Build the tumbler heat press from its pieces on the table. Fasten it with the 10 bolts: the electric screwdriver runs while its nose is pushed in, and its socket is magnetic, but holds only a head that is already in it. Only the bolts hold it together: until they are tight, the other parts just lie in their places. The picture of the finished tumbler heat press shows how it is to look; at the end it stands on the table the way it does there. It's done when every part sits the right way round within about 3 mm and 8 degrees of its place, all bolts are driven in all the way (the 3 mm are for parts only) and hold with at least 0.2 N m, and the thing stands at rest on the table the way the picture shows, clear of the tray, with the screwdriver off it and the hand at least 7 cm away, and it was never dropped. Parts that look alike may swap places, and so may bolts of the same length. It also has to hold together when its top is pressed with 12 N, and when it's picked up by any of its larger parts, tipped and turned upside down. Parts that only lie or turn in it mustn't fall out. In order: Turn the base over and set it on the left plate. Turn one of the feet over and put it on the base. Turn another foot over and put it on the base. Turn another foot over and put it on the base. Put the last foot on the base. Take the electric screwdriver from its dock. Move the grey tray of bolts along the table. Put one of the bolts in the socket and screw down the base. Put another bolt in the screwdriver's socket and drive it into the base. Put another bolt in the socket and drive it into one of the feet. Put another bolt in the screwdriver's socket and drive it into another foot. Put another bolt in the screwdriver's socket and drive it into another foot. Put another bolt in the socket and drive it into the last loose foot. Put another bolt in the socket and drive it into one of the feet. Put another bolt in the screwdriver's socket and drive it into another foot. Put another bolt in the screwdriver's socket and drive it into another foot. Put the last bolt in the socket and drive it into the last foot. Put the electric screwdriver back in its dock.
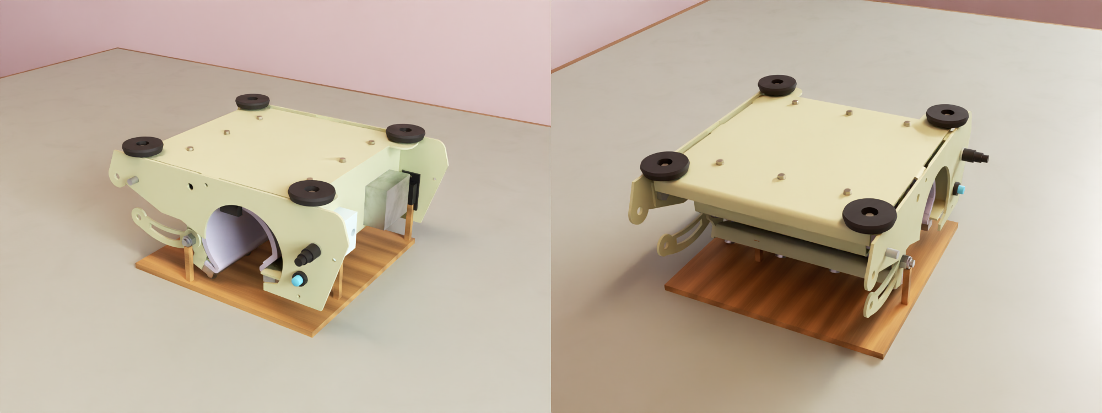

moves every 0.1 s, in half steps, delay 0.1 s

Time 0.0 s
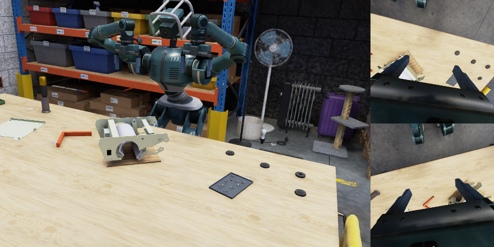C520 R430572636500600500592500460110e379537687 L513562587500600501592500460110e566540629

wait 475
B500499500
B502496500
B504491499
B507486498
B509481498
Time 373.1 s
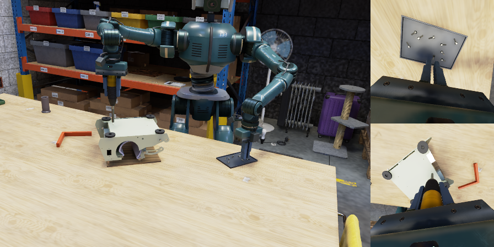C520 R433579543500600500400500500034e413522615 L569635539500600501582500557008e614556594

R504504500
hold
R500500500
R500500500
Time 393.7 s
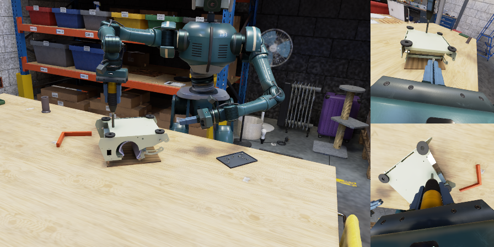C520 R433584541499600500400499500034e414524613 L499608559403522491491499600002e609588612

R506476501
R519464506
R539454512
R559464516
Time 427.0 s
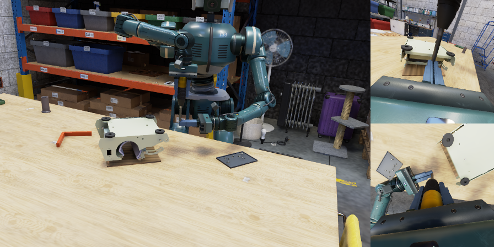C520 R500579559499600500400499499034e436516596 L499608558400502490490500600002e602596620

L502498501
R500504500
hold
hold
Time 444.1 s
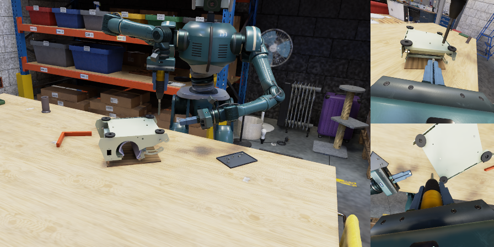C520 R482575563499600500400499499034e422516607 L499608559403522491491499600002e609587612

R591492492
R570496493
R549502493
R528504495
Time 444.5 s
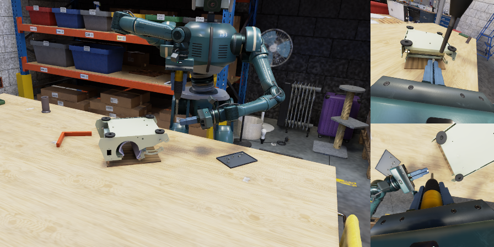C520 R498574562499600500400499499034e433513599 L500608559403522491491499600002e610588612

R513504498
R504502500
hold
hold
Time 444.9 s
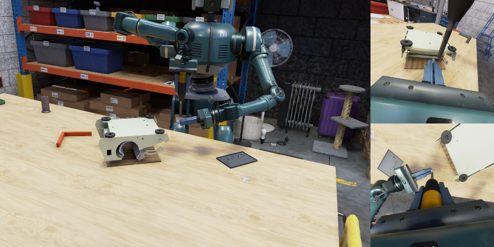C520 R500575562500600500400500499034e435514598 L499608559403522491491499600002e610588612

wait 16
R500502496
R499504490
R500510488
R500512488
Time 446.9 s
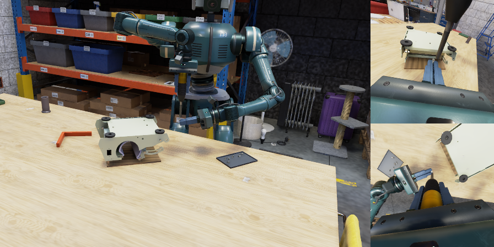C520 R500576560500600500400500500034e435515597 L499608559403522491491499600002e610588612

R499514493
R499512497 L500498500
R499514502 L498494499499500506500
R499516502 L496492498499500515500
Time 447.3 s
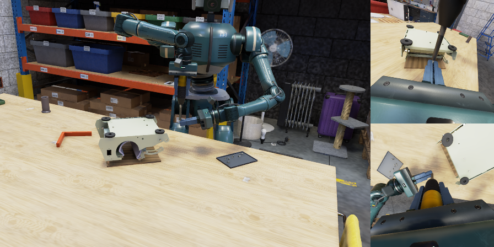C520 R500578559500600500400500499034e435516597 L500609559403523491491499600002e609588612

R499516502 L496492500497500523500
R501514503 L496490500496500528500
R501512503 L497490501497500526500
L497490501498500520500
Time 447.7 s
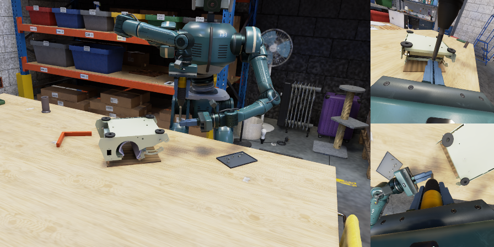C520 R500580559499600500400499499034e435516596 L499609558401510491491500600002e605594617

R499508502
R499502502 L497492501499498506500
R499498502
R499496502
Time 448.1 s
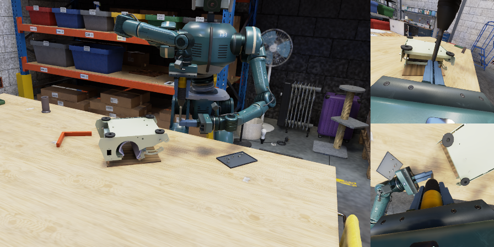C520 R500579559499600500400499499034e435516597 L499608558400502491491500600002e602597620

hold
R501502503
hold
hold
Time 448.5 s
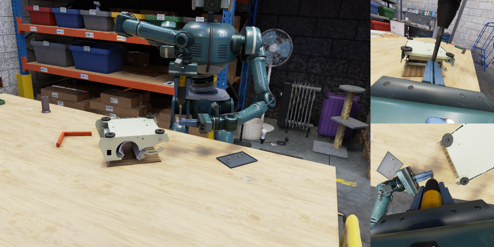C520 R500578559499600500400499499034e435516597 L499608558400501490490500600002e602597620

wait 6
L500498500
hold
hold
hold
hold
hold
L500498500500500500515
L500498500500500500508
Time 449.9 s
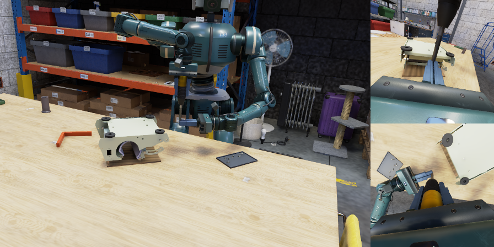C520 R500578559499600500400499499034e435516597 L499608558400501490490500600002e602597620

hold
hold
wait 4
R500498500
R500492500
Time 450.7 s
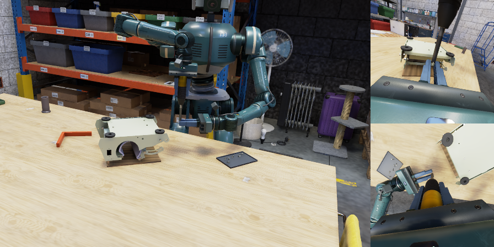C520 R500578559500600500400500499034e435516597 L499608558400502490490500600009e602597620

R500484500
R496474498 L503502499501500498500
R491468495 L506506501500500496500
R475472484 L522506501503500486500
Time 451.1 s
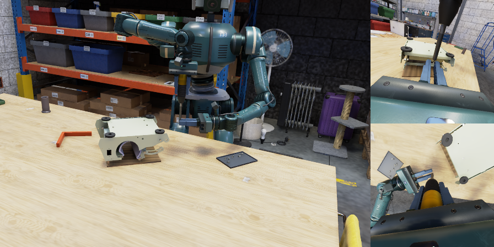C520 R499576559500600500400500499034e435515597 L499608558400502491491500600009e602596620

R458484473 L542508502505500473500
R439496458e479502514 L563514498511498458500
R423504445 L579526497520496447500
R416508441 L590536494527492442500e581388446
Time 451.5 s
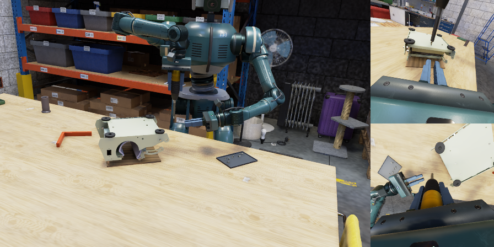C520 R489573552500600500400500499034e431515600 L509610558404526491489496599009e619584613

R415512447 L594544494530488441500
R428518456 L597546489531484439500
R446522469 L598548487532480438500
R471522482 L596546486529478438500
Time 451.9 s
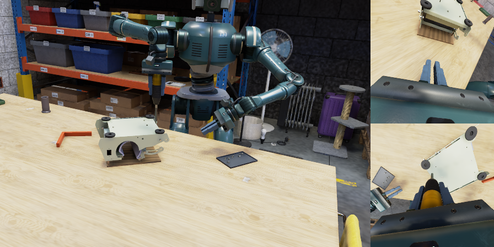C520 R473576541500600500400500499034e428518601 L529619557425566492475482595009e629563604

R488518493 L597544489527476437500
R497510501 L599542490523472437500
L599540490518470437500
R502498501 L589536491515472442500
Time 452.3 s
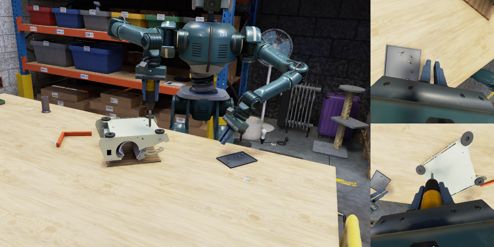C520 R470580540500600500400500499034e427520601 L550629554463593496449483584009e627553599

L580530491513476448500
L560522494508482461500
L539516496504488472500
L519508499501494485500
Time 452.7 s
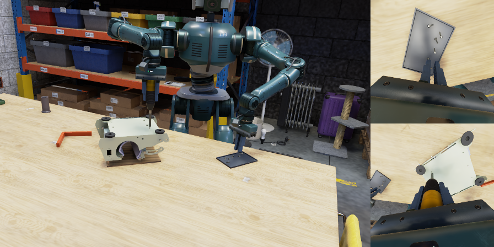C520 R470580540500600500400500499034e427520601 L565634553493600500434496575009e623550596

hold
hold
hold
hold
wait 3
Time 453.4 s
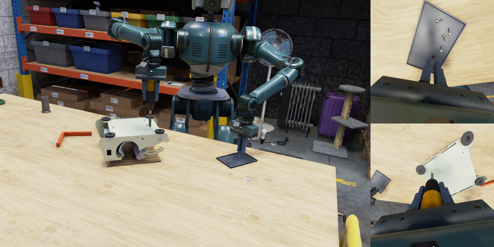C520 R470580540500600500400500499034e427520601 L567635553500600500432500573009e621550595

hold
hold
hold
hold
R500498500
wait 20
R501498498 L502502501
R503500495 L502508501
R504502493 L500516500
R503504495 L500520500500502500500
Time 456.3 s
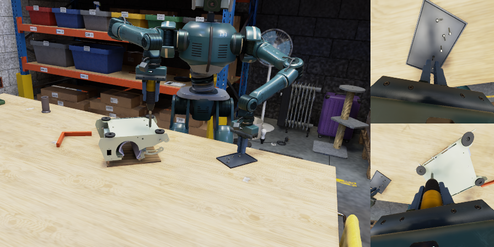C520 R471580539500600500400500499034e428520601 L567636553500600500432500573009e621550595

R502504496 L500520500
R501504498 L500516500
R500504500 L499510502
L500504500
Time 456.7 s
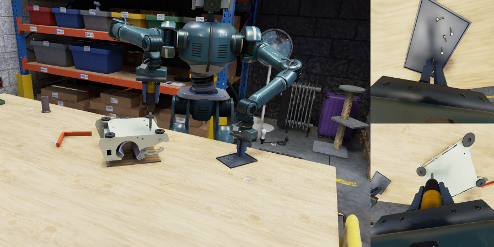C520 R471581539499600500400499500034e428520600 L567640553500600500432500574009e620553595

R501500498 L500502500
R501498498
hold
L500500500500500500491
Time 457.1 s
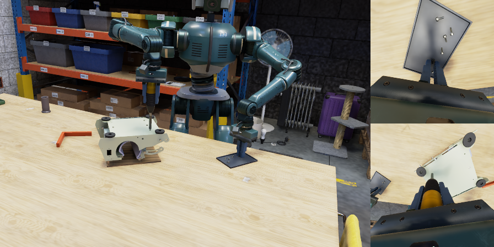C520 R471582538499600501400499499034e429521600 L567640553500600500432500574009e620553595

hold
R499498497
hold
R501498498498500499500
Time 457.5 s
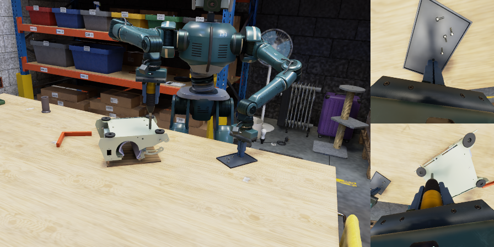C520 R471582538500600501400500499034e429521600 L567640553500600500432500574002e620553595

hold
R500498500
hold
hold
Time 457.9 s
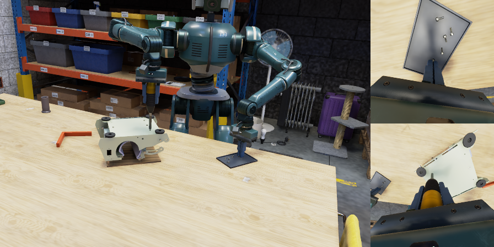C520 R471582538500600500400500499034e428521600 L567640553500600500432500574002e620553595

L500494500
L500482500
L500474500
L500476500
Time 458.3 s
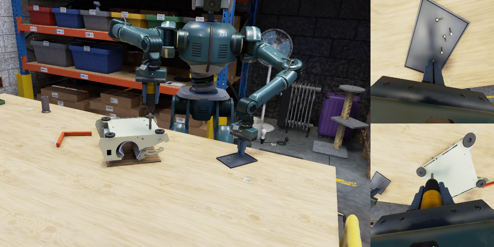C520 R471582538500600500400500499034e428521600 L567638553500600500432500574002e620552595

L502484501
hold
L500498500
hold
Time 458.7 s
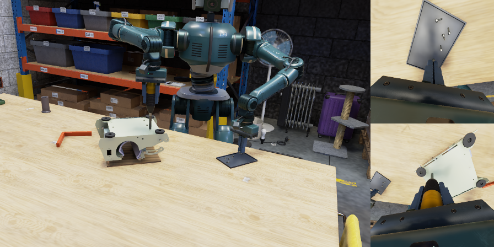C520 R471582538500600500400500499034e428521600 L567635553500600500432500574002e621550595

hold
hold
hold
hold
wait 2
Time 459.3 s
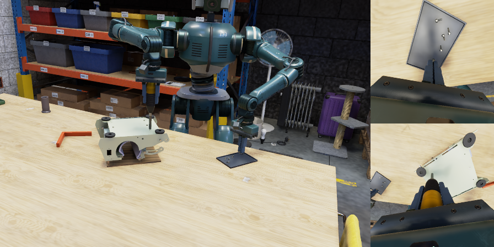C520 R471582538500600500400500499034e428521600 L567635553500600500432500574002e621550595

hold
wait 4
R501500498 L493498501500502504500
R500502500 L481494501499506511500
R500506500 L461486504497512523500
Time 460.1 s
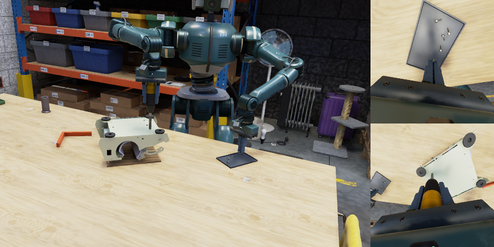C520 R471582538500600500400500499034e428521600 L566635553499600500433499574002e621550595

R500512500 L440478506493518537500
R500516500 L420470509491524550500
R501516498 L408464509486526559500
R501514498 L401460510482526563500e523530521
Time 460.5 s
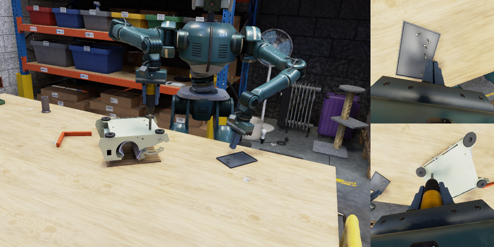C520 R471583539500600500400500499034e428522600 L552629554469595497447485584002e626554599

R503514499 L402458513480526562500
L402456513477526563500
R501512498 L404454514473524563500
L407454511471520562500
